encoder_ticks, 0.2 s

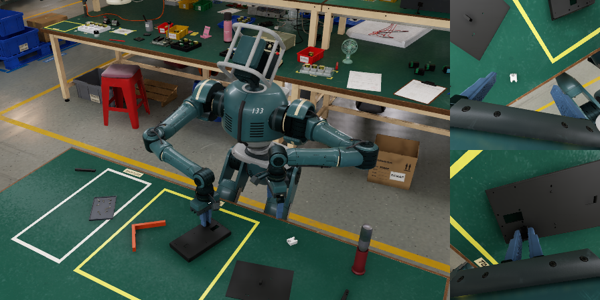R joints 78 14 -93 89 -101 84 4, 436 2 44, 0 0 -100, 95 -30 0, 13. L joints 98 65 -93 126 -85 92 11, 360 250 172, 0 0 -100, -77 -64 0, 110. Torso joints 335. Base. Camera 1548 721 1202, -74 -42 -53, -49 87 -1
2938,2204,991,3066,895,3009,2094,13,3165,2791,990,3483,1086,3090,2171,110,335,0,0,2048

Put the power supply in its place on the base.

2935,2204,989,3064,892,3006,2092,0,3165,2791,990,3483,1086,3090,2171,110,335,0,0,2048
